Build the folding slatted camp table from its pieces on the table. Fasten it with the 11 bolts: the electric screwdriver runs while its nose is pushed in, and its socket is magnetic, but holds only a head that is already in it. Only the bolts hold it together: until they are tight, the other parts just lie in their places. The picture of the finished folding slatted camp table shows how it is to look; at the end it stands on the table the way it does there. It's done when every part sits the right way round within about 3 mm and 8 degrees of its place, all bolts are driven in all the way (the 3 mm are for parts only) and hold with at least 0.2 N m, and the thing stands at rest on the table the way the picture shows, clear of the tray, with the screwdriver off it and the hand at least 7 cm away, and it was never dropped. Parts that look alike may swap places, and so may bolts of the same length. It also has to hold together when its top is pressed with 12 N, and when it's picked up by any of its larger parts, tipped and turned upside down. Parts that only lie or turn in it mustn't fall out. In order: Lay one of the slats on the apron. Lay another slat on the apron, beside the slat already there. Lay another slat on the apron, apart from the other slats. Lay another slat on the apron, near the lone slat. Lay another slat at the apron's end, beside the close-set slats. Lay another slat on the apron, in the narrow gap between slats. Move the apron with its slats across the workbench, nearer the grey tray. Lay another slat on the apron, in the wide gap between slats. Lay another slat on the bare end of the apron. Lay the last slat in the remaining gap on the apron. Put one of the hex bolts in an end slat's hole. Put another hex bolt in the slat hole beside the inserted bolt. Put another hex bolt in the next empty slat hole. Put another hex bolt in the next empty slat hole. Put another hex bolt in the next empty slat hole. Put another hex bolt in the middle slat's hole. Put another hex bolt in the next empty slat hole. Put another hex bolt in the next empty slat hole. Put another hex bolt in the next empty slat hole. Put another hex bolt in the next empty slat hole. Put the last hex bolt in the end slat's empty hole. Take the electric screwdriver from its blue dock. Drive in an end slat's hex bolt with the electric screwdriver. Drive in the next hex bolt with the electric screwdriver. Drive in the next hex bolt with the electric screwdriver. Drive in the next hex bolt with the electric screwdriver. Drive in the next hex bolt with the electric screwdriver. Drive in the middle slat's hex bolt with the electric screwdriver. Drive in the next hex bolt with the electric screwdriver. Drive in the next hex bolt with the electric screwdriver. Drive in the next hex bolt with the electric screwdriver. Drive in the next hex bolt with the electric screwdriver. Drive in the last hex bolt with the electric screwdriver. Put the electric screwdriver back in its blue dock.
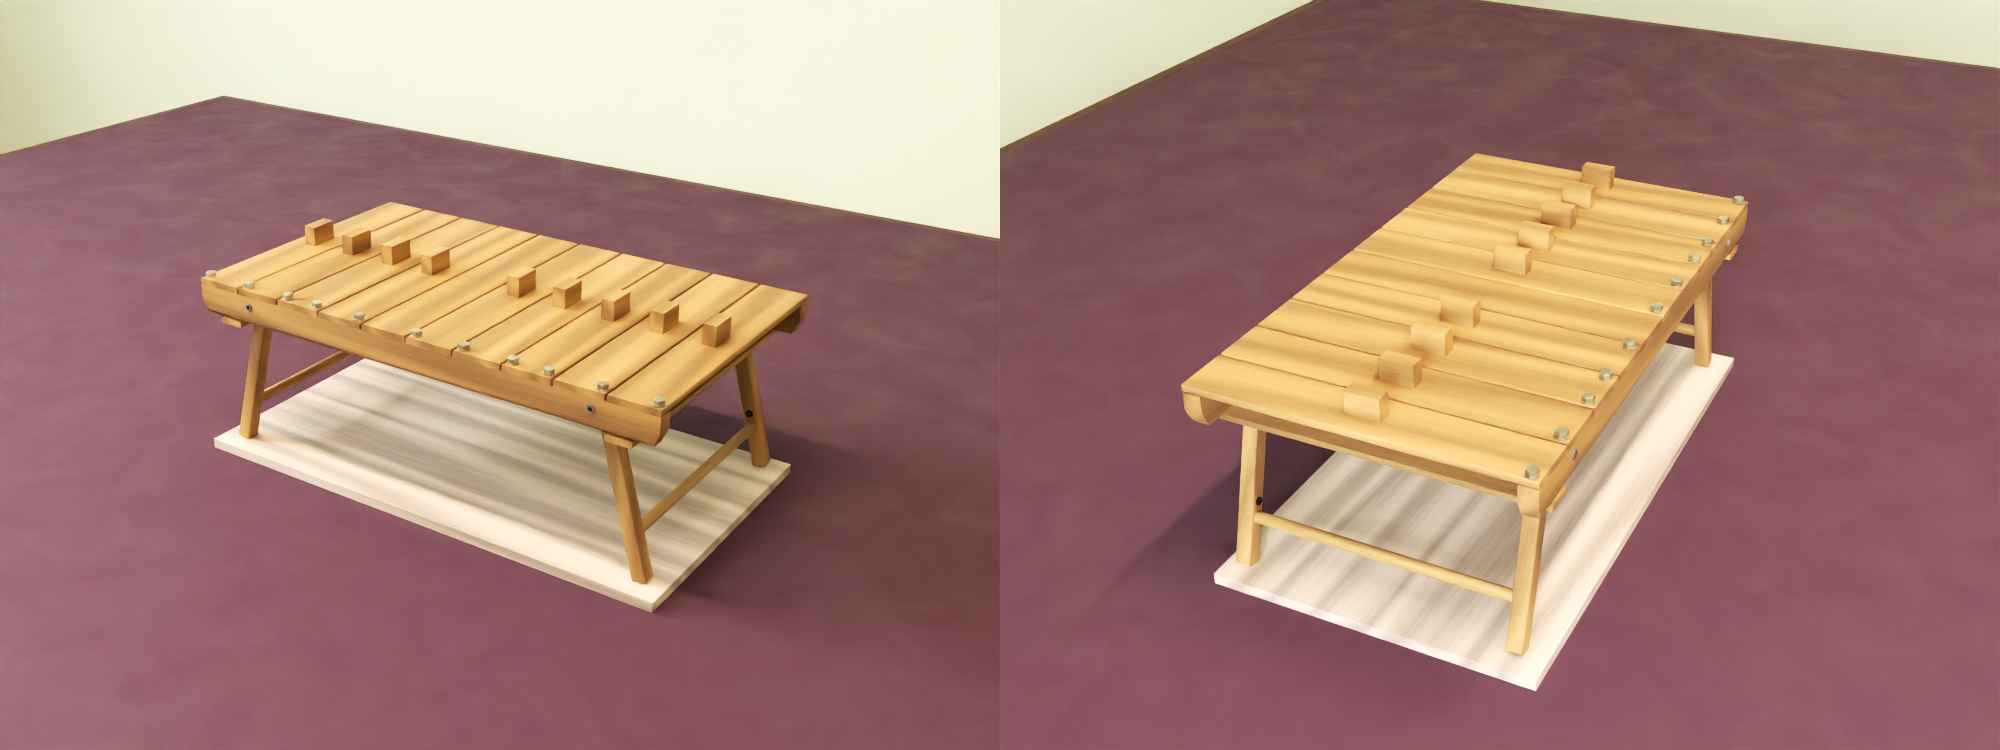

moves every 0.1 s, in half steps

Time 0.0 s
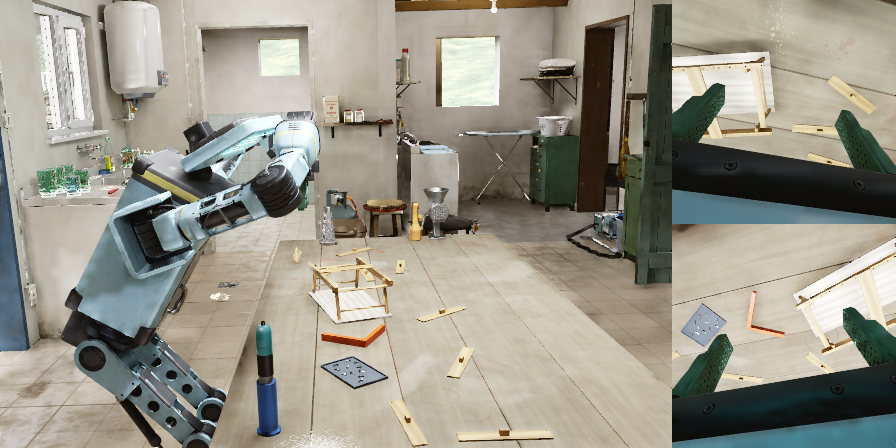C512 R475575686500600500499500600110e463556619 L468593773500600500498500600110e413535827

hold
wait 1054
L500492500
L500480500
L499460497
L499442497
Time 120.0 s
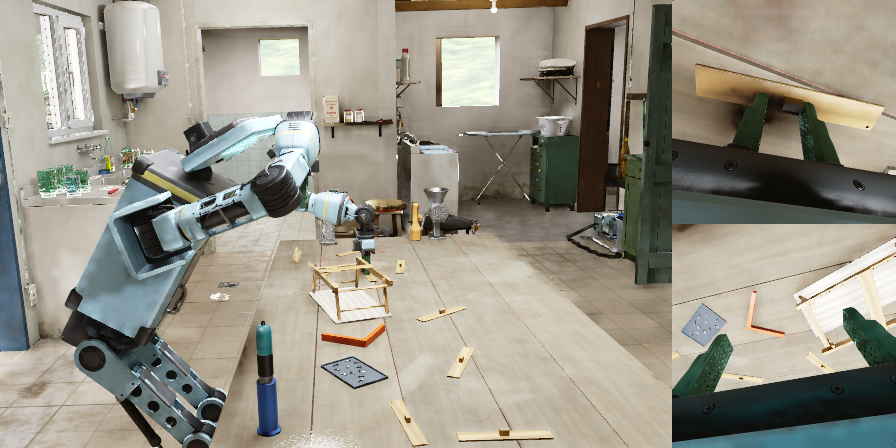C512 R475575686500600500499500600110e463556619 L521663817499600500516500401032e446592821

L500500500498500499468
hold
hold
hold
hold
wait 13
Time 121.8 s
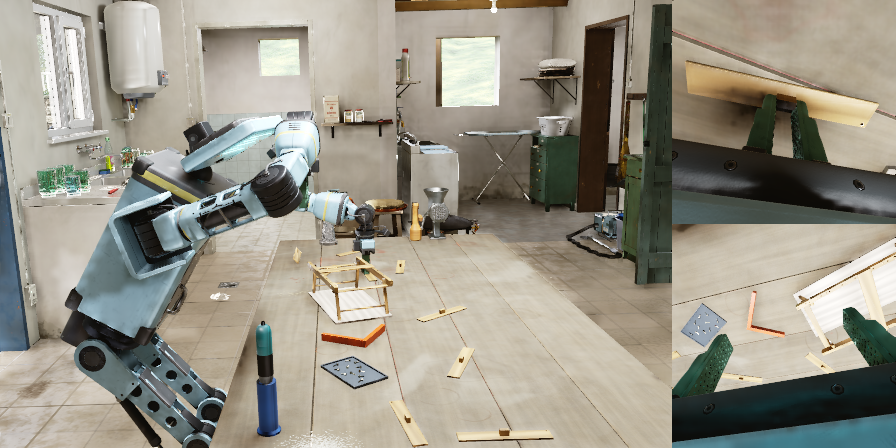C512 R475575686500600500499500600110e463556619 L521663817500600499516499401017e445592822

L500490500
L500476500
L499452497500502500500
L496430494502504501500
L493414488500508500500
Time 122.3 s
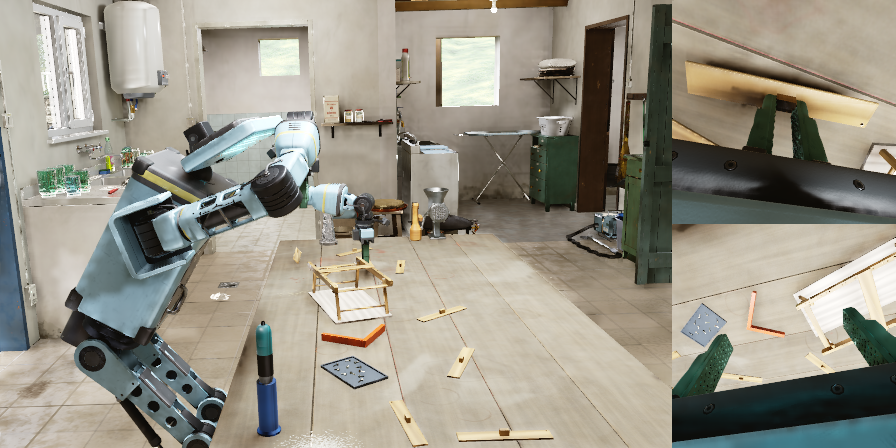C512 R475575686500600500499500600110e463556619 L520651816500600500514500401017e444588823

L491406478500514500500
L487404472500520500500
L484410464499526502500e494456504
L478426449499536502500
L472446433499548502500
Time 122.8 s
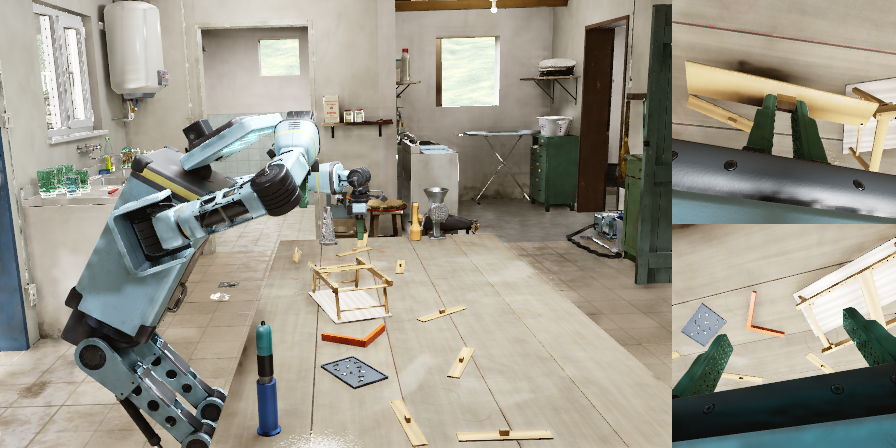C512 R475575686500600500499500600110e463555618 L515628805500600500487500401017e442577826

L464474423501556503500
L464490418500560500500
L465500416499560502500
L467502417499560502500
L466502415499560502500
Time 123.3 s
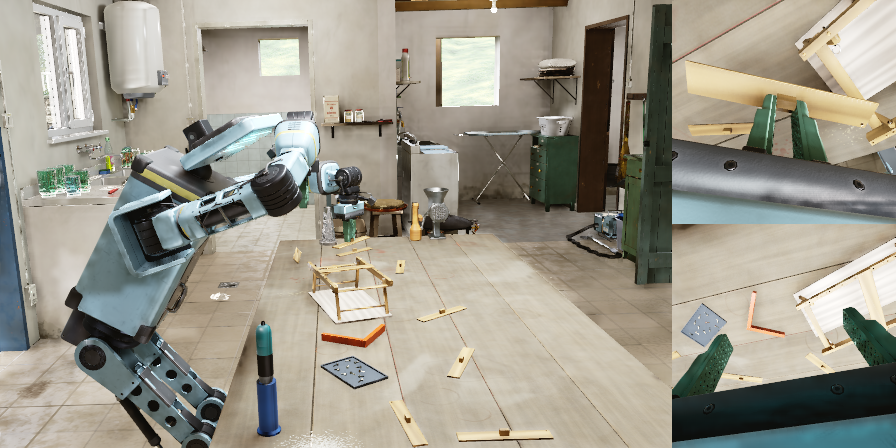C512 R475575686500600500499500600110e463555618 L506625785499600501439500420017e442576825

L466502415497560501500e516494485
L466500415497560501500
L464498418500558500500
L472506433500546500500
L481522456499532502500
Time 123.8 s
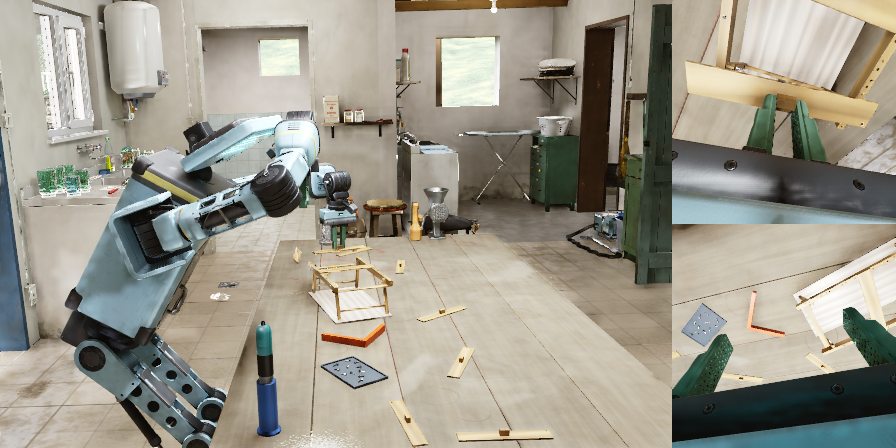C512 R475575686500600500499500600110e463555619 L497627762499600501406500465017e447576820

L492526476499518502500
L496524489
L499516497498502499500
L500506500
hold
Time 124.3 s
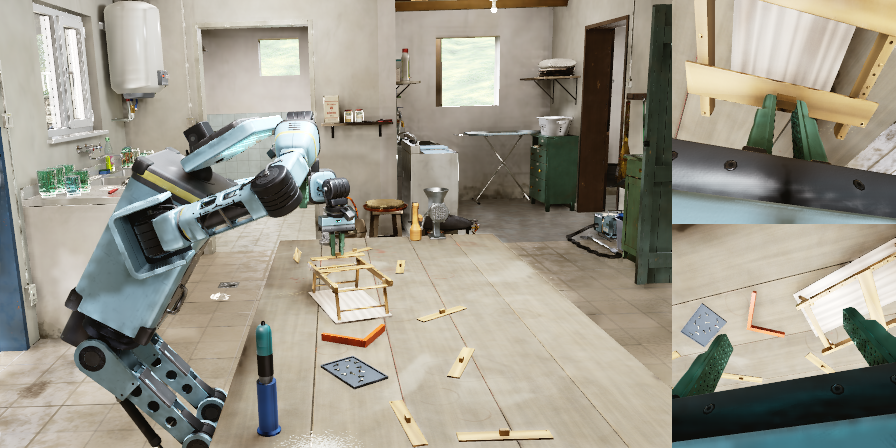C512 R475575686500600500499500600110e463556619 L496631759499600500404499471017e448578819

L500500500
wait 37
L499504502
L497512505500498500500
L496518509
L497516507
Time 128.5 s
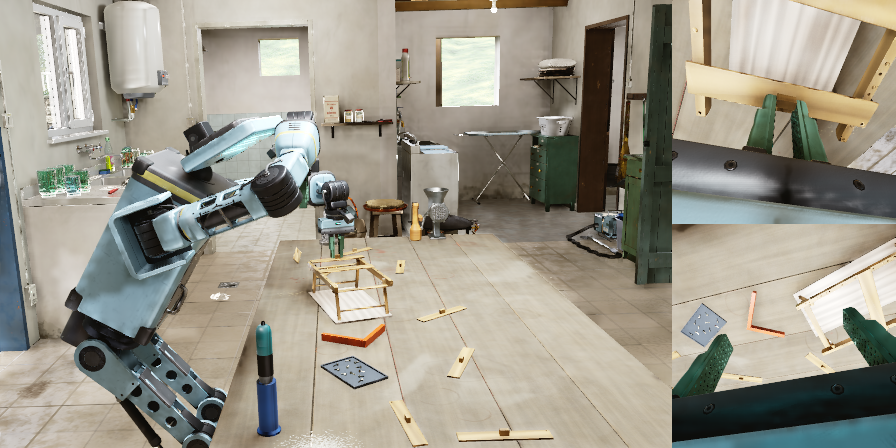C512 R475575686500600500499500600110e463556619 L495634761499600500405499470017e447579820

L498512504
L501508503
L501506503
L499506502
L500504500
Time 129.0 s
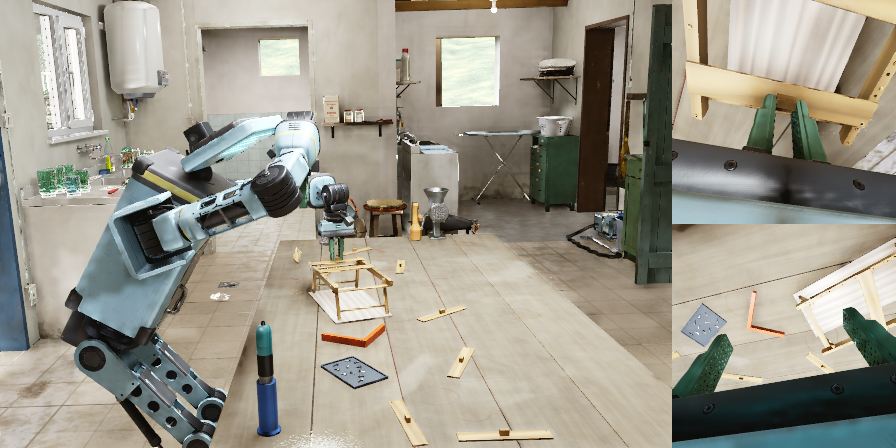C512 R475575686500600500499500600110e463556619 L495636761499600500405499470017e447580821

L500504500
hold
L499504502
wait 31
L500504500502500501515
hold
L500502500
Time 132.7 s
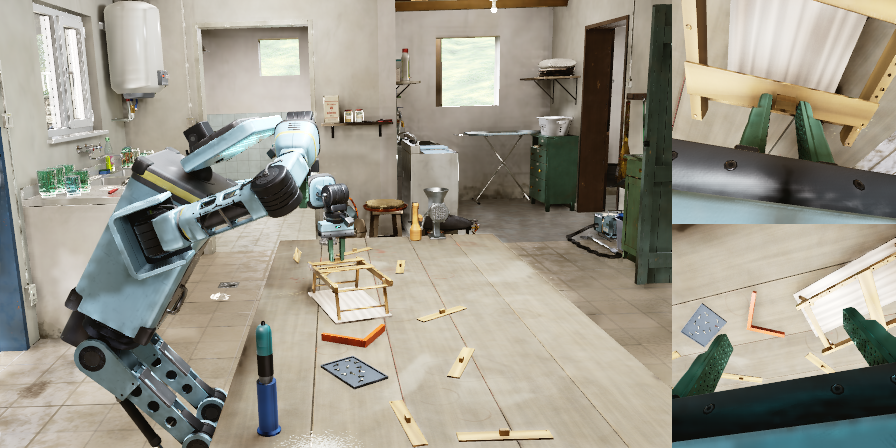C512 R475575686500600500499500600110e463556619 L495636761499600501405499470031e447580821

hold
hold
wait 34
L500496500
L500486500
L498472504500498500500
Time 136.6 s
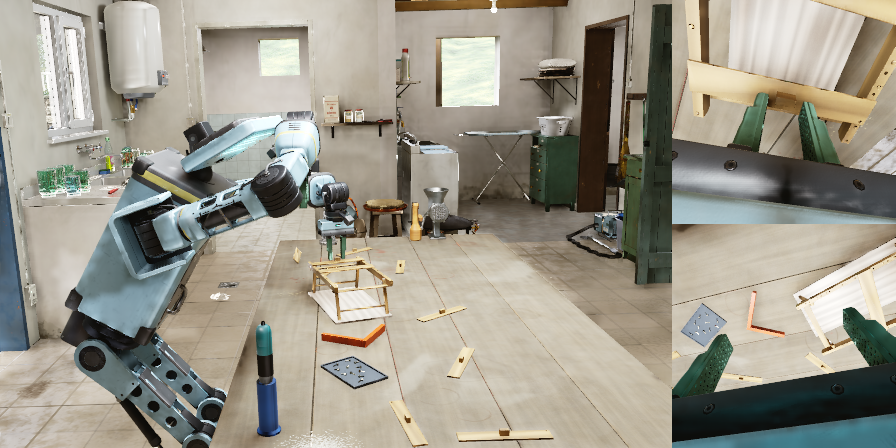C512 R475575686500600500499500600110e463556619 L495634761499600501405499470032e447580821

L498458513500494500500
L497454530500488500500e481476515
Re500500500 L491464556500478500500
L488480581500468500504e450492545
Re501506503 L483496596500464500500
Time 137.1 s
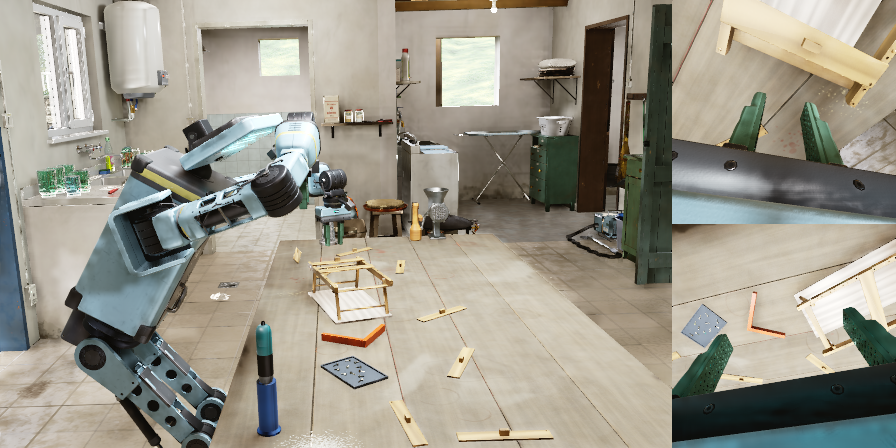C512 R475576686500600499499501600110e464555618 L493626773499600500411499455036e440577827

L488496599499464497500e437498547
L483512600501464503500
L487506600500462500500
L484522597500464500500
L486530593500466500503
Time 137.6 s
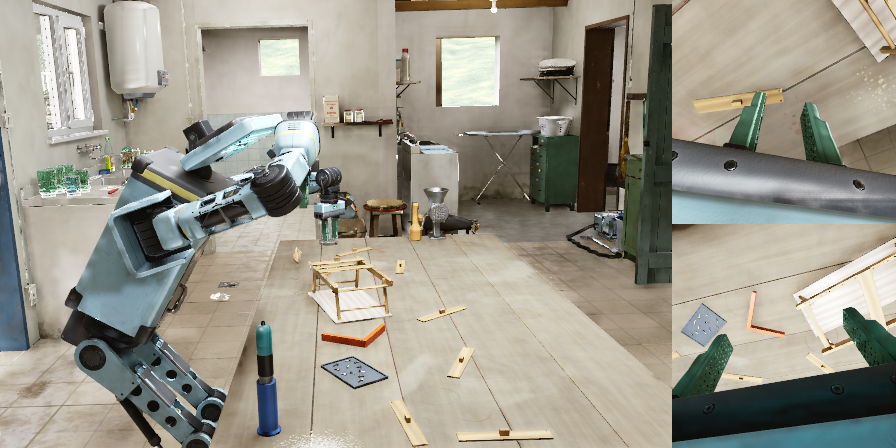C512 R475575686500600500499500600110e463555618 L489628803500600499435499424037e423578839

L487544587502466501500
L490554580502468501495
L491560573500470500500
L491562569501474498500
L489564559501478498500
